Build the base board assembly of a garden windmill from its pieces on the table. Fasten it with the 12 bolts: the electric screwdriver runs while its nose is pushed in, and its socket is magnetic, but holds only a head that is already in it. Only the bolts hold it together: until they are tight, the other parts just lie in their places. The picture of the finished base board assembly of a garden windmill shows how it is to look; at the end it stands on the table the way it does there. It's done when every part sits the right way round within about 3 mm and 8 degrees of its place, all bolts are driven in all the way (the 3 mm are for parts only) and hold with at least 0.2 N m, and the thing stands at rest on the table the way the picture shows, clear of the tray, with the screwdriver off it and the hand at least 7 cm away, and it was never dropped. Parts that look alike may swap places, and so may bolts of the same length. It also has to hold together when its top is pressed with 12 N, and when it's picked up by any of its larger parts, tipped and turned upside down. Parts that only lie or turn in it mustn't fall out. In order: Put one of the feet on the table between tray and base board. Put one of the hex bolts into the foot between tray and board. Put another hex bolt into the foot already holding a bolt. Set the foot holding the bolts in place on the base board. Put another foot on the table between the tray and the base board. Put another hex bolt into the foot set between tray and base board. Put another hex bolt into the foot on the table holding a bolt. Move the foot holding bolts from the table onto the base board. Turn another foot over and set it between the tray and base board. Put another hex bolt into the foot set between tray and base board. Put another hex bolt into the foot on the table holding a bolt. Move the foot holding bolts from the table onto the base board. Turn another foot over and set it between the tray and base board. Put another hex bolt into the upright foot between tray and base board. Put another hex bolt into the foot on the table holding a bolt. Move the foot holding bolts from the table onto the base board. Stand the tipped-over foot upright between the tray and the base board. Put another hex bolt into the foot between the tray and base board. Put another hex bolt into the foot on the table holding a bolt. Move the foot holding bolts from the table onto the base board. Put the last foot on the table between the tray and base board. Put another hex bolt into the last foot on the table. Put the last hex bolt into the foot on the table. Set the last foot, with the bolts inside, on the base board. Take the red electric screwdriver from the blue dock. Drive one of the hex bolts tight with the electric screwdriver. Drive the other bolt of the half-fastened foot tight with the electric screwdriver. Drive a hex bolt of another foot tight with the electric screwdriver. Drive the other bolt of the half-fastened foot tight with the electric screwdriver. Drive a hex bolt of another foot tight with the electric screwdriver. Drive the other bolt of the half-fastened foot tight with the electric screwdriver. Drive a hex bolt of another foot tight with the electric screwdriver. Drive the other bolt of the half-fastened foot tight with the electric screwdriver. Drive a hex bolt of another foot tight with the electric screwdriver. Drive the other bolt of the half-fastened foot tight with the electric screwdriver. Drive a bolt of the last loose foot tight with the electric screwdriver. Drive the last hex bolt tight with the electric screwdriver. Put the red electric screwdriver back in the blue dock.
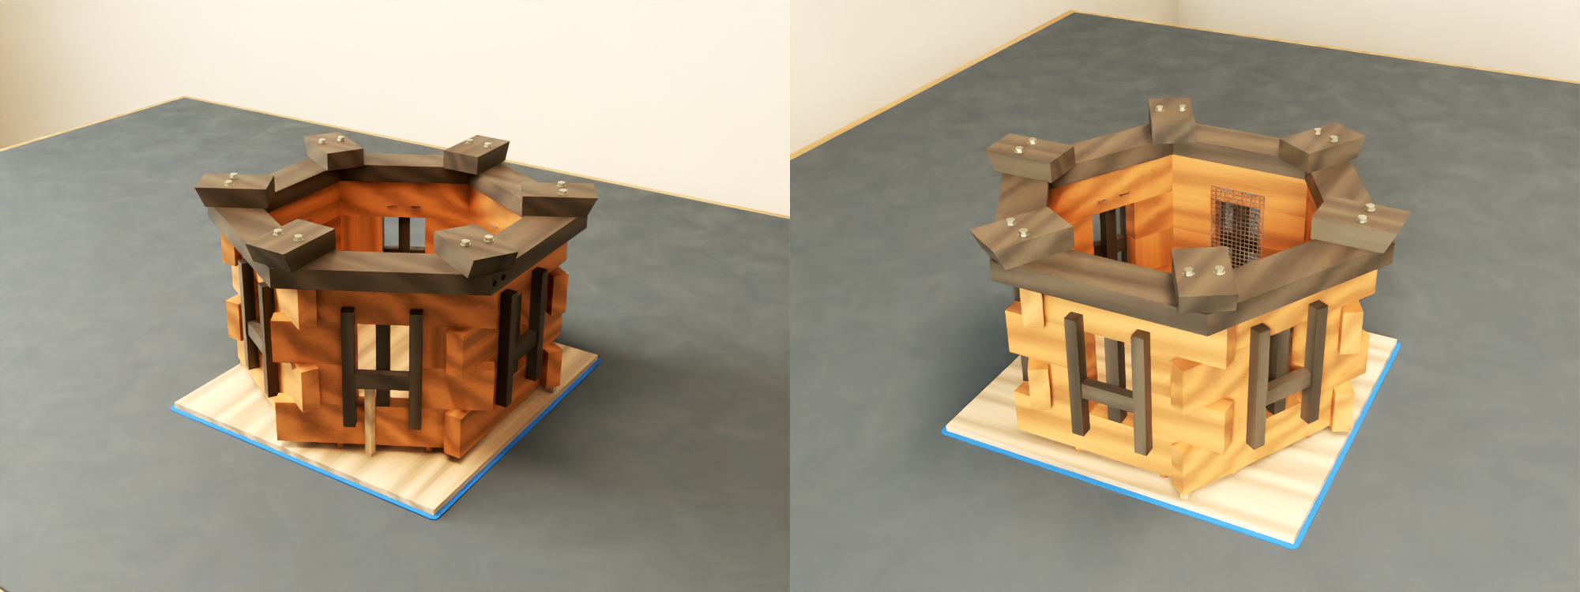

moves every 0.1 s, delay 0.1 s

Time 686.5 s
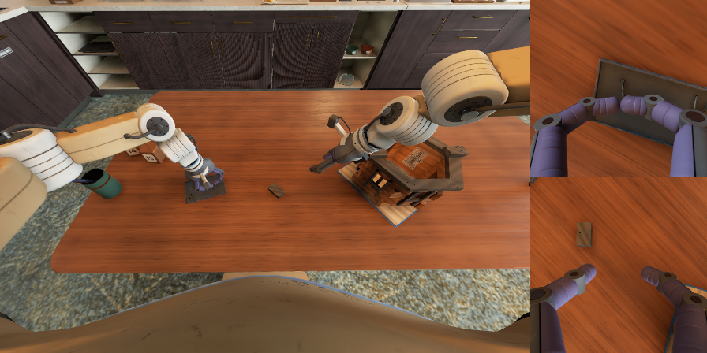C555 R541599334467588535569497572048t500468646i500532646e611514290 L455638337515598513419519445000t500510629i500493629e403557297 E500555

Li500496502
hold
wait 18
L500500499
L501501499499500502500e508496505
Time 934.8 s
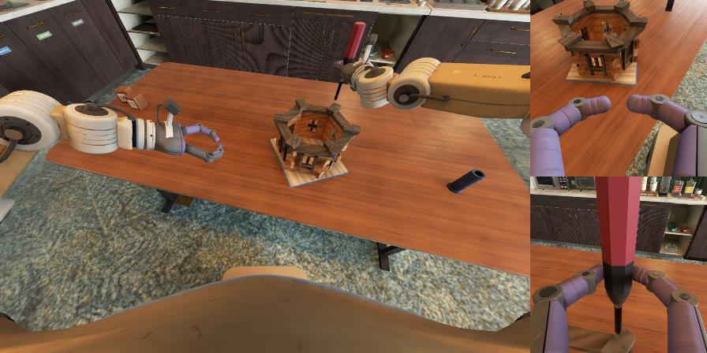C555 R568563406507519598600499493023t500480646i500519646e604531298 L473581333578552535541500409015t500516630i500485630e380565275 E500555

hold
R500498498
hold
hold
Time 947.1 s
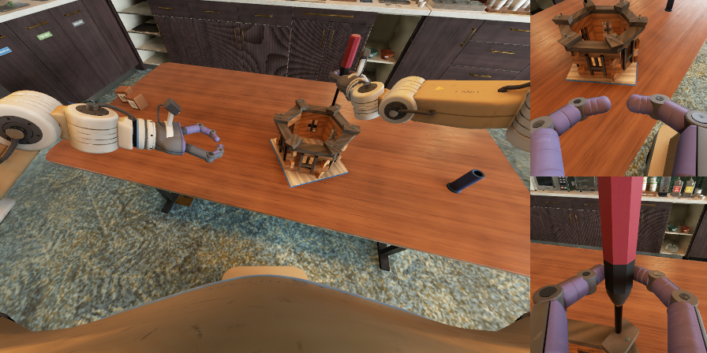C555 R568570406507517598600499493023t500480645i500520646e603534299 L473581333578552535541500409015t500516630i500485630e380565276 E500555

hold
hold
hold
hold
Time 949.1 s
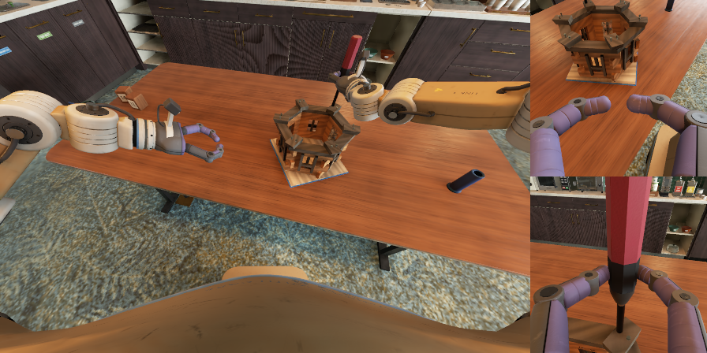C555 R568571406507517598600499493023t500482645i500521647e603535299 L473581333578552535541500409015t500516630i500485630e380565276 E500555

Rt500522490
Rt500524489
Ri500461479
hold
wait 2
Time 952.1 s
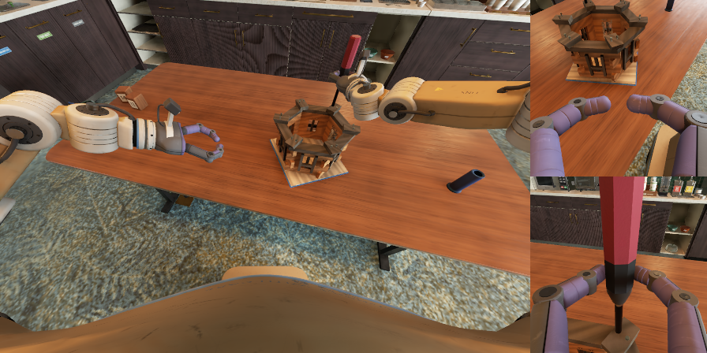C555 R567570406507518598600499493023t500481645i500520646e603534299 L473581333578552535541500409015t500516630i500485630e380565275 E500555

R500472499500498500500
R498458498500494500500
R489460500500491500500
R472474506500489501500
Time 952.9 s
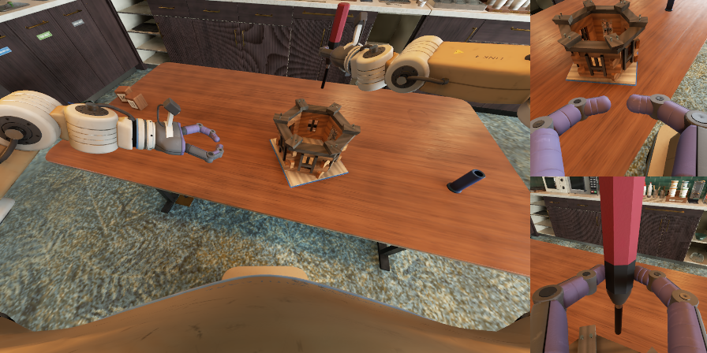C555 R549554411486518597599500514023t500481645i500520646e596528301 L473581333578552535541500409015t500516630i500485630e380565275 E500555

R478522503501490501500
R490520501501493501500
R498513499501496501500
R501505498500498500500
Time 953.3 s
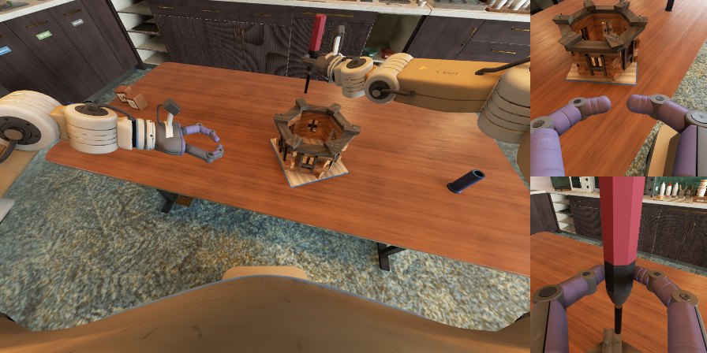C555 R540562413475517595597500525023t500481645i500520646e592534303 L473581333578552535541500409015t500516630i500485630e380565275 E500555

R501500498500499500500
hold
hold
hold
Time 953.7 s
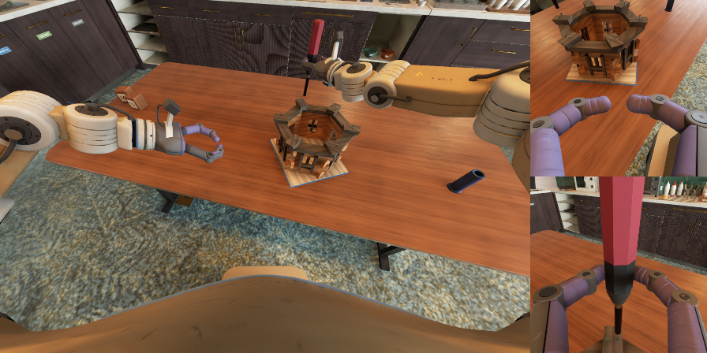C555 R540564413473517595596500527023t500481645i500520646e592534303 L473581333578552535541500409015t500516630i500485630e380565275 E500555

hold
hold
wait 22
Ri500461477
hold
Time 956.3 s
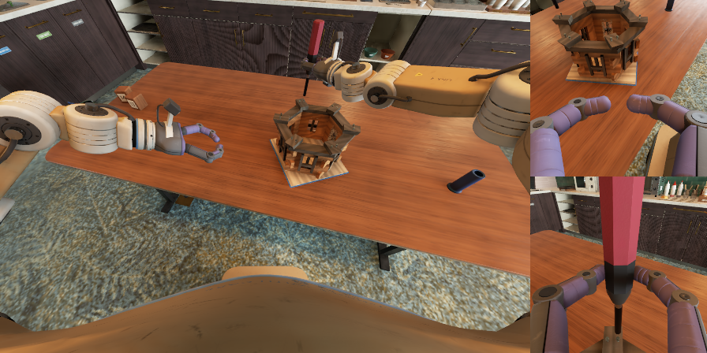C555 R540564413474517595596500527023t500481645i500520646e592534303 L473581333578552535541500409015t500516630i500485630e380565275 E500555

hold
Ri500462478
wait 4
Rt500525489
hold
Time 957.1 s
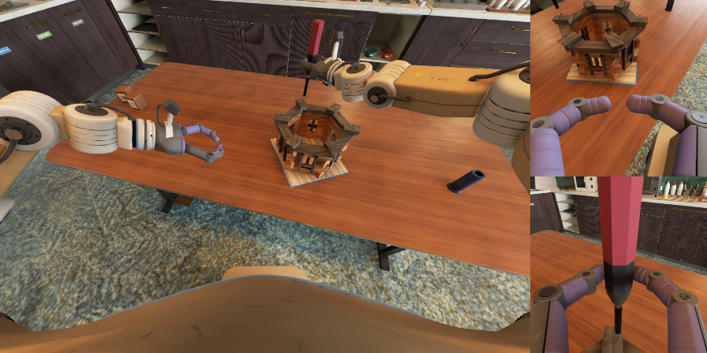C555 R540564413474517595596500527023t500480645i500519646e592534303 L473581333578552535541500409015t500516630i500485630e380565275 E500555

hold
hold
Ri500462479
Rt500526488
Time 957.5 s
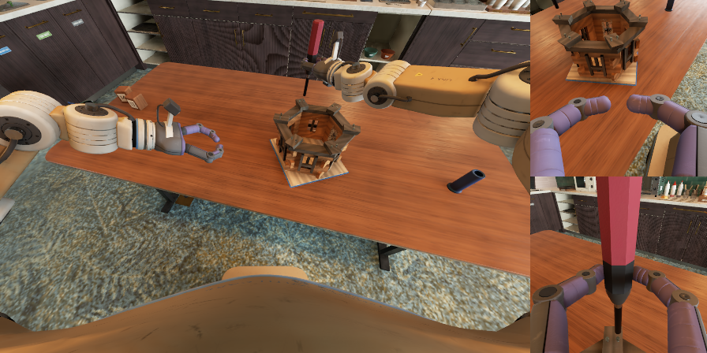C555 R540564413474517595596500527023t500480646i500519646e592534303 L473581333578552535541500409015t500516630i500485630e380565275 E500555

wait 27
Ri500463480
hold
R501500497
R501503495
R501505494
R501505495
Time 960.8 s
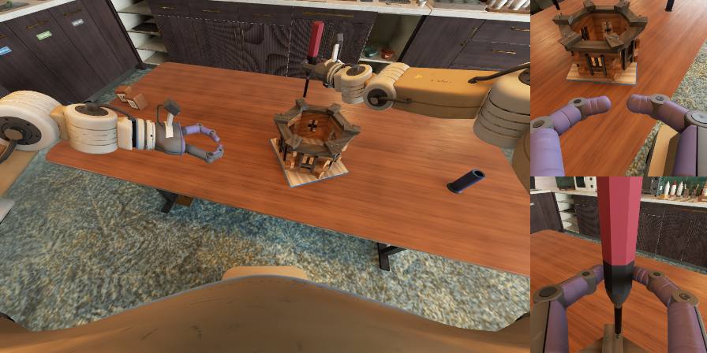C555 R541565412474517595596500527023t500480646i500519646e593535303 L473581333578552535541500409015t500516630i500485630e380565275 E500555

R501503497
hold
hold
hold
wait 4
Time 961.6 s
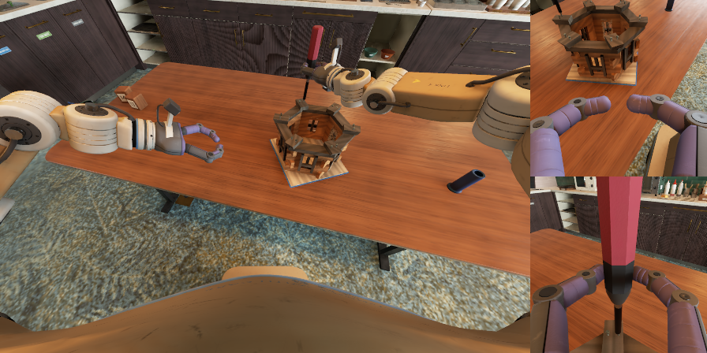C555 R541567411474517595596500527023t500480646i500519646e593535302 L473581333578552535541500409015t500516630i500485630e380565275 E500555

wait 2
R501498498
R501499499
R501500499
hold
R500499497
R500499497
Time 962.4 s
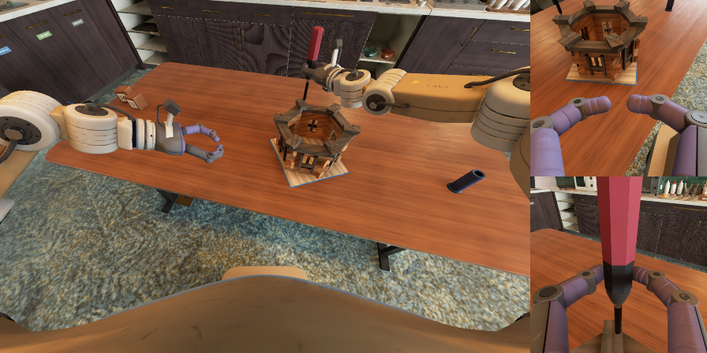C555 R541567412474517595596500527023t500480646i500519646e593536303 L473581333578552535541500409015t500516630i500485630e380565275 E500555

R501499498
R501499499
hold
hold
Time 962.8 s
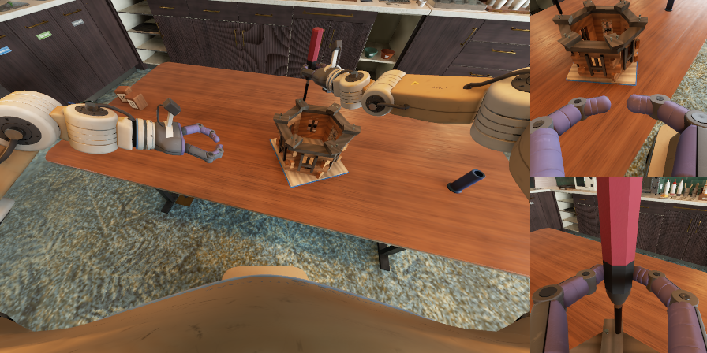C555 R541568412474517595596500527023t500480646i500519646e593536303 L473581333578552535541500409015t500516630i500485630e380565275 E500555

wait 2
R500498498
R500500498
R500503498
R501506498
R501507498
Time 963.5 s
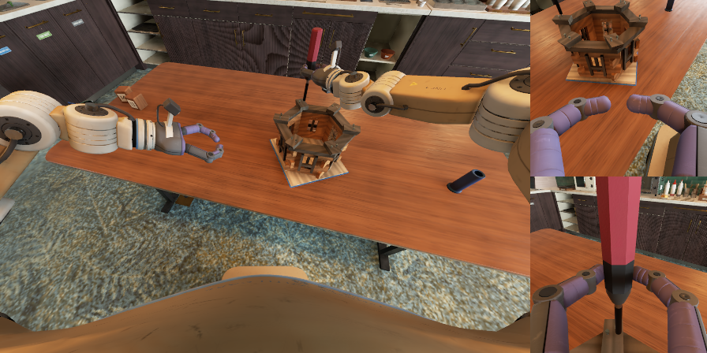C555 R541568412474517595596500527023t500480646i500519646e593537303 L473581333578552535541500409015t500516630i500485630e380565275 E500555

R501506498
hold
Rt500527487
hold
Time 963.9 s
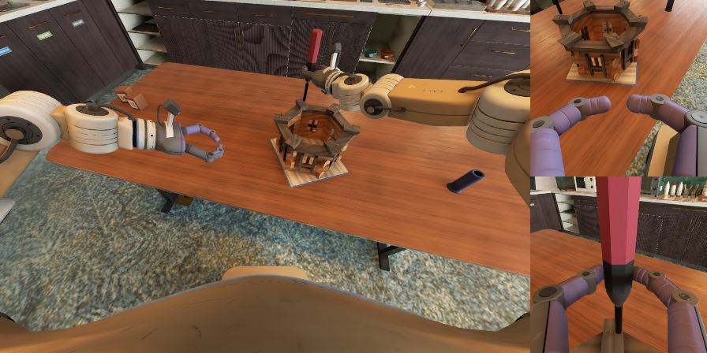C555 R541569412474516595596500527023t500480646i500519646e593538303 L473581333578552535541500409015t500516630i500485630e380565276 E500555

hold
hold
hold
R500505498
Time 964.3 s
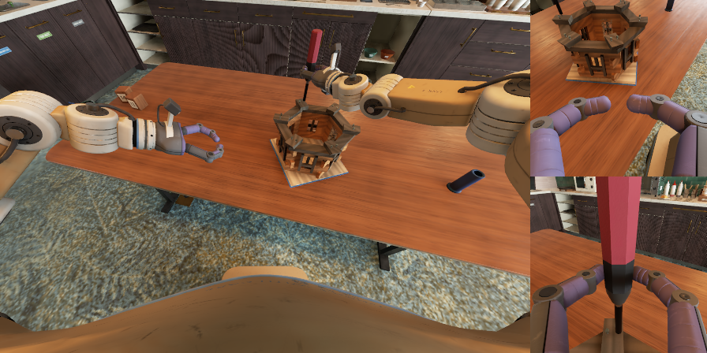C555 R541569412474516595596500527023t500480646i500519646e593538303 L473581333578552535541500409015t500516630i500485630e380565276 E500555

hold
R501506498
hold
hold
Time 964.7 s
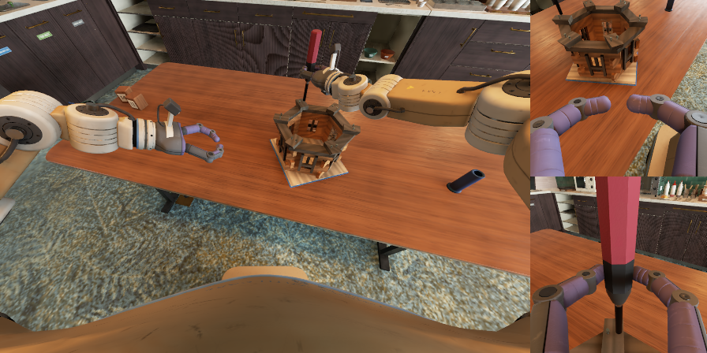C555 R541569412474516595596500527023t500480646i500519646e592538303 L473581333578552535541500409015t500516630i500485630e380565276 E500555

hold
hold
R501506497
hold
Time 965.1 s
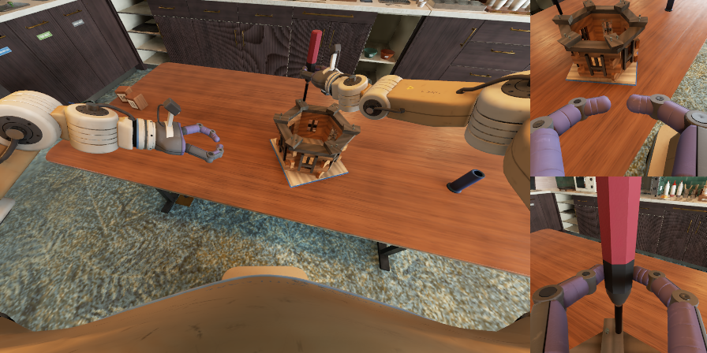C555 R541569412474516595596500527023t500480646i500519646e592538303 L473581333578552535541500409015t500516630i500485630e380565276 E500555

hold
Ri500463481
hold
R500506498
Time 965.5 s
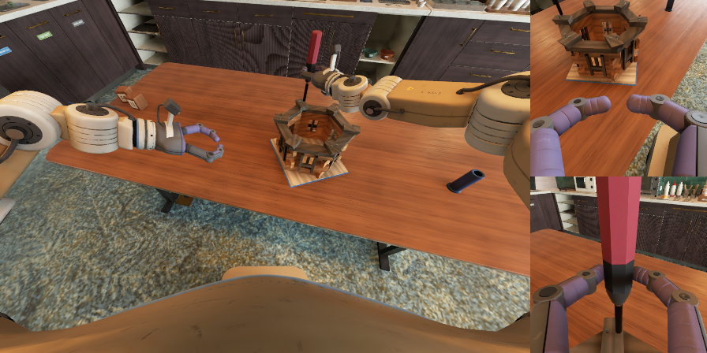C555 R541570412474516595596500527023t500480646i500519646e592538303 L473581333578552535541500409015t500516630i500485630e380565276 E500555

Ri500463480
hold
hold
hold
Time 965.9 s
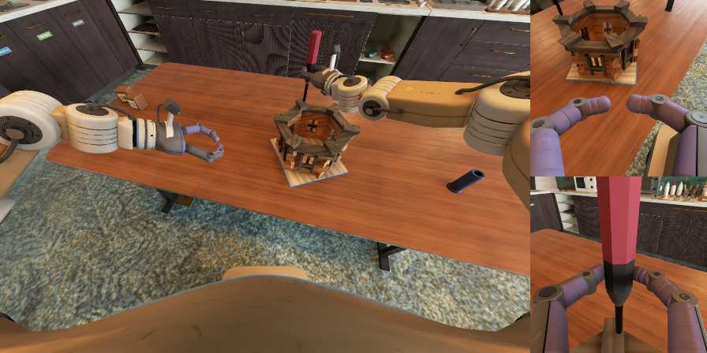C555 R541570412474516595596500527023t500480645i500520646e592538303 L473581333578552535541500409015t500516630i500485630e380565276 E500555

R501506498
hold
hold
hold
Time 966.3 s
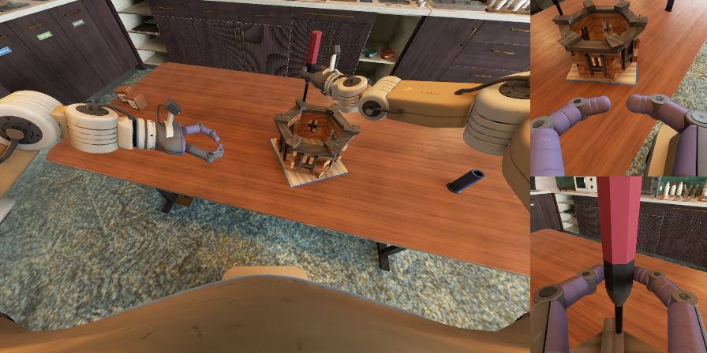C555 R541570412474516595596500527023t500480645i500520646e592538303 L473581333578552535541500409015t500516630i500485630e380565276 E500555

hold
hold
hold
hold
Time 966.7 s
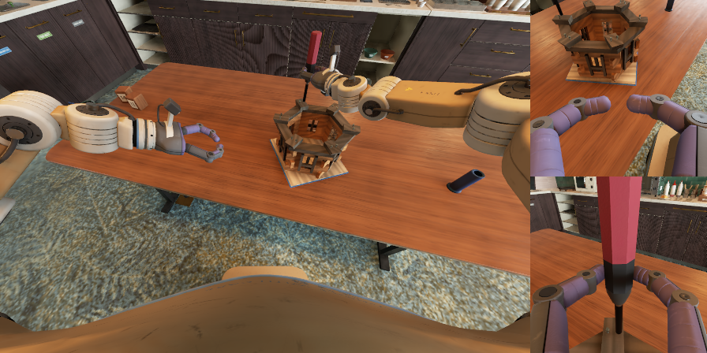C555 R541570412474516595596500527023t500480645i500520646e592538303 L473581333578552535541500409015t500516630i500485630e380565276 E500555

R501506498
hold
hold
hold
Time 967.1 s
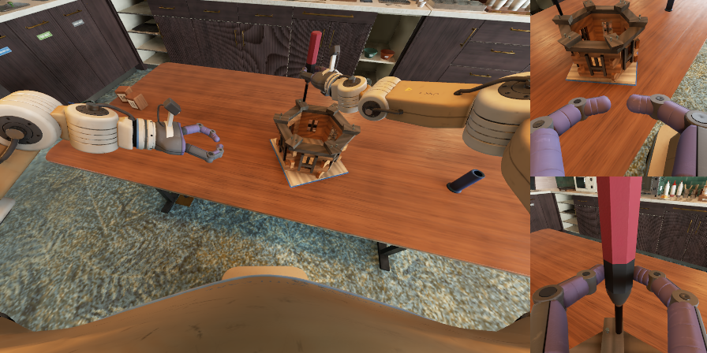C555 R541570412474516595596500527023t500480645i500520646e592539303 L473581333578552535541500409015t500516630i500485630e380565276 E500555

hold
hold
hold
hold
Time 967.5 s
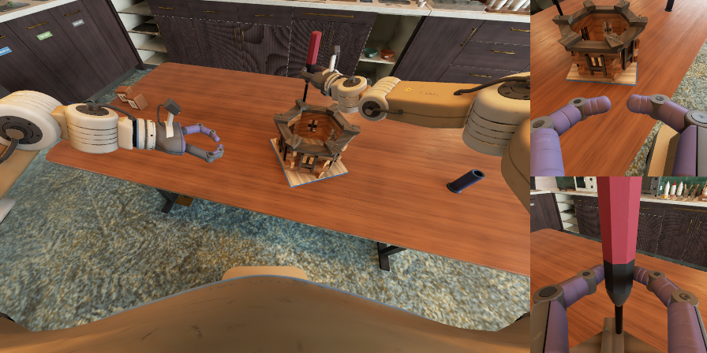C555 R541570412474516595596500527023t500480645i500520646e592539303 L473581333578552535541500409015t500516630i500485630e380565276 E500555

R501506497
hold
hold
hold
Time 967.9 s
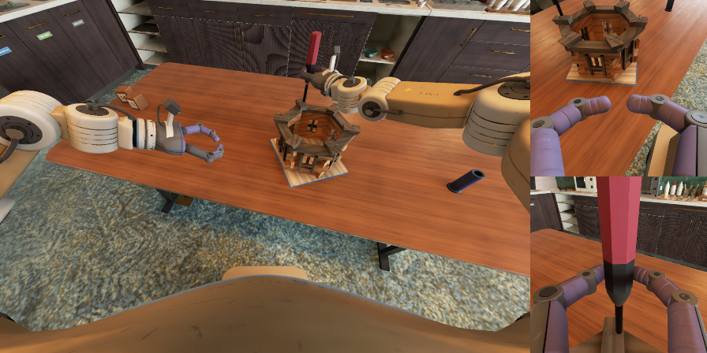C555 R541570412474516595596500527023t500480645i500520646e592539303 L473581333578552535541500409015t500516630i500485630e380565276 E500555

hold
hold
hold
R501506498
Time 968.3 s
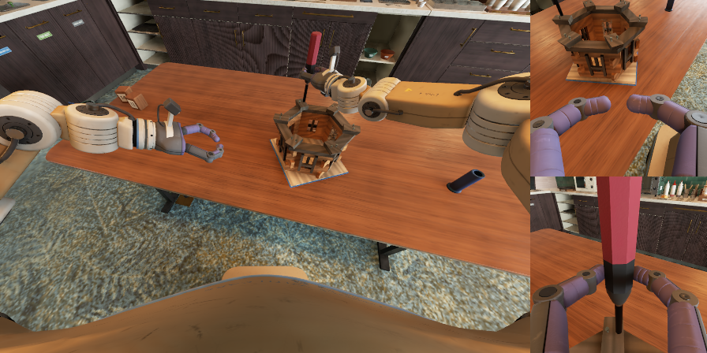C555 R541571412474516595596500527023t500480645i500520646e592539303 L473581333578552535541500409015t500516630i500485630e380565276 E500555

hold
hold
hold
hold
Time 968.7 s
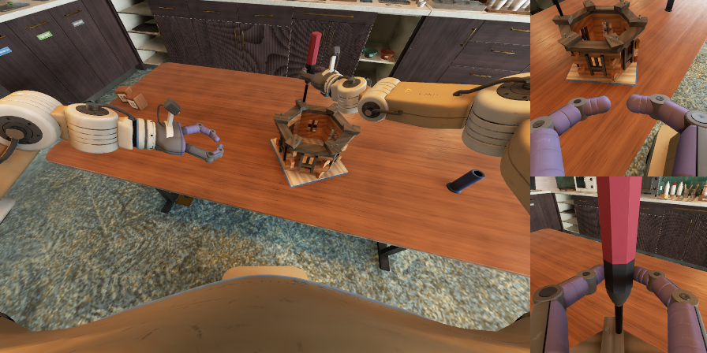C555 R541571412474516595596500527023t500480645i500520646e592539303 L473581333578552535541500409015t500516630i500485630e380565276 E500555

hold
hold
R501506498
hold
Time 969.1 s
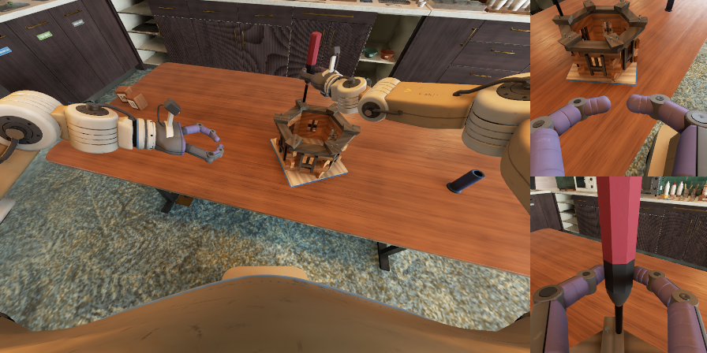C555 R541571412474516595596500527023t500480645i500520646e592539303 L473581333578552535541500409015t500516630i500485630e380565276 E500555

hold
hold
Rt500522490i500459477
Rt500519492i500457476
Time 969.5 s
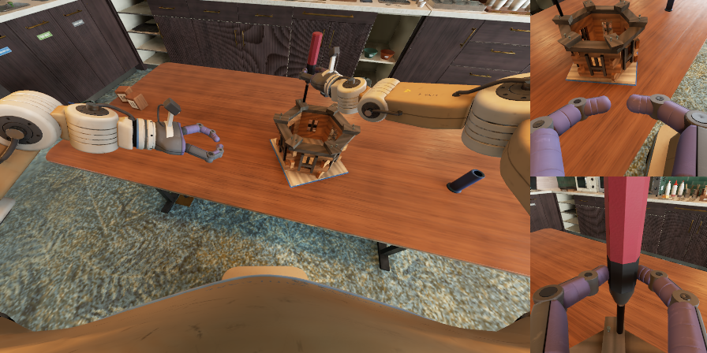C555 R540571412473516595596500528023t500484643i500524648e592539303 L473581333578552535541500409015t500516630i500485630e380565276 E500555

Rt500522490i500458476
R502506497t500524489i500460478
hold
Ri500461479
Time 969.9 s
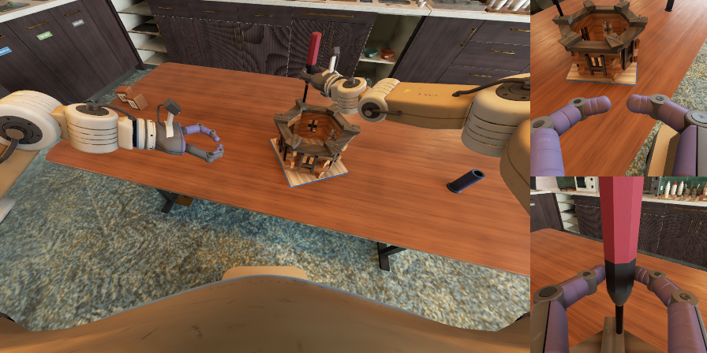C555 R541571412473516595596500527023t500481645i500521646e592539303 L473581333578552535541500409015t500516630i500485630e380565276 E500555

R501506498
hold
hold
hold
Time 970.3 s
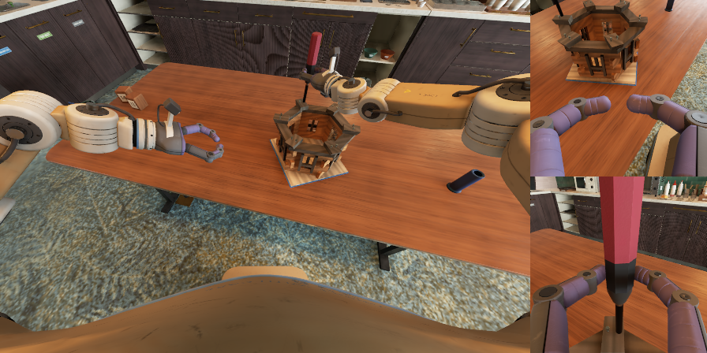C555 R541571412473516595596501527023t500481645i500521646e592539303 L473581333578552535541500409015t500516630i500485630e380565276 E500555

hold
R501505498
R501501498
R501495498
R500486498
R497479497i500461478
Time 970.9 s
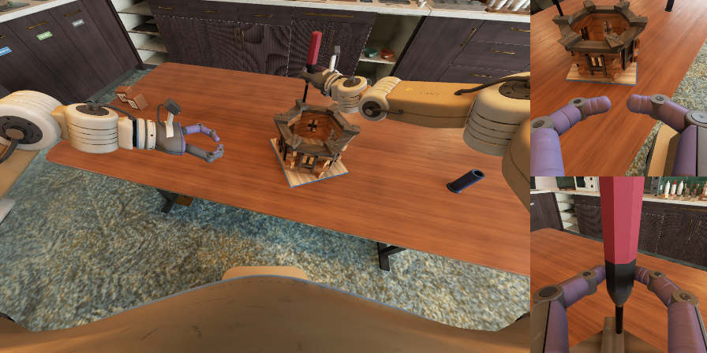C555 R540570412474518595596500527023t500481645i500521646e592537303 L473581333578552535541500409015t500516630i500485630e380565275 E500555

R492478498
R488488497
R490495498e488498503
Ri500461479
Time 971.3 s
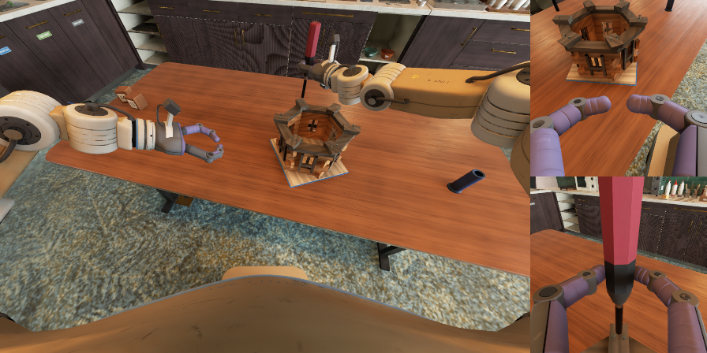C555 R537564411473517595596500527023t500481645i500520646e591534303 L473581333578552535541500409015t500516630i500485630e380565275 E500555

hold
hold
hold
hold
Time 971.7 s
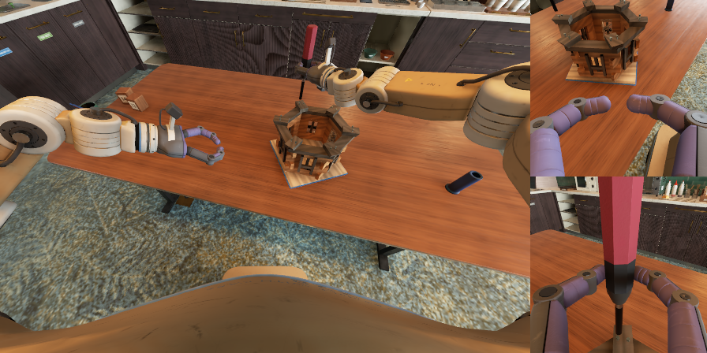C555 R536566412474517595596500527023t500481645i500520646e590536303 L473583333578552535541500409015t500516630i500485630e380566274 E500555

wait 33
Ri500461478
hold
hold
hold
hold
hold
hold
hold
hold
hold
hold
hold
hold
hold
hold
hold
hold
hold
hold
hold
hold
hold
hold
hold
R500500497
R500502496
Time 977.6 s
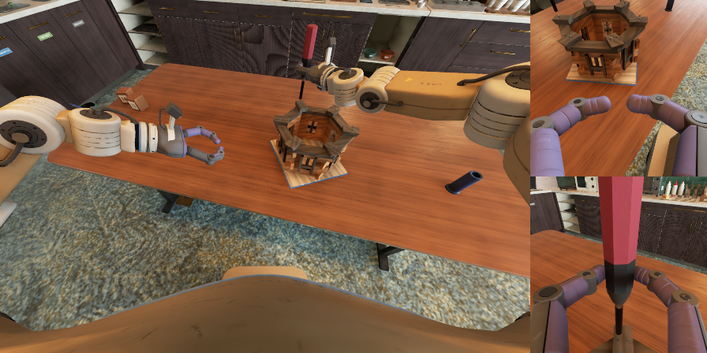C555 R536566412474517595596500527023t500481645i500520646e590536303 L473583333578552535541500409015t500516630i500485630e380566274 E500555

R500504496e495501501
R500503497
R500501497
hold
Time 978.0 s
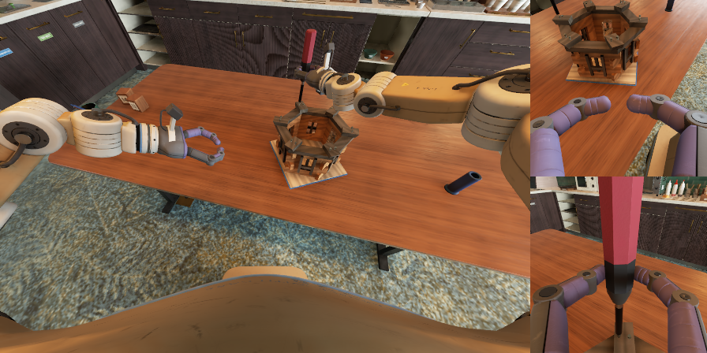C555 R536570411473517595596500527023t500481645i500520646e590537304 L473584333578552535541500409015t500516630i500485630e380567274 E500555

hold
hold
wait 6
R501499499
R501502499
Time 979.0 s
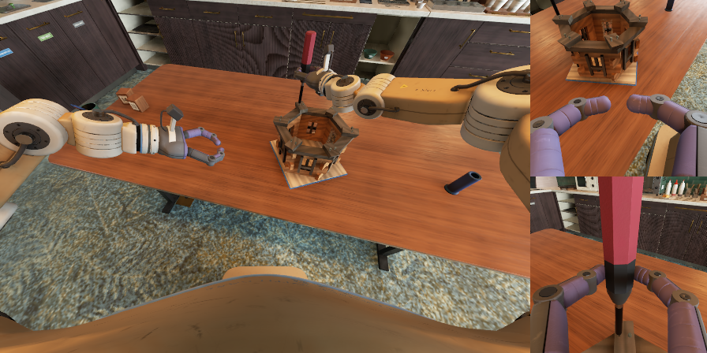C555 R536570411474517595596500527023t500481645i500520646e590537304 L473584333578552535541500409015t500516630i500485630e380567274 E500555

R501505498t500524489
R501506498
R501507498
R501506498
